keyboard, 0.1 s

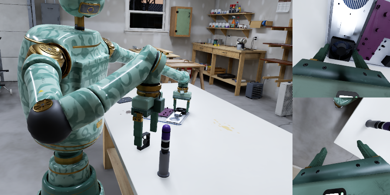R 12 305 660, -1 100 0, 42 0 91, 96. L 246 524 1529, 0 100 0, -92 0 40, 73. Base. Camera 557, 1 28 96, 100 -4 0

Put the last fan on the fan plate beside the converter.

L> d1 r5
